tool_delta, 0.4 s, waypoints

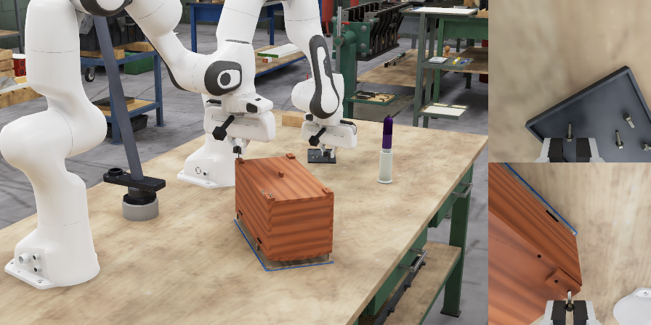R -18 551 1771, 0 100 0, -86 0 51, 6. L 281 730 2286, -1 100 0, -79 0 61, 11. Camera 757, 0 32 95, 100 1 0

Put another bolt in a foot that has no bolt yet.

R500500506500500495494 L498500509500499501500
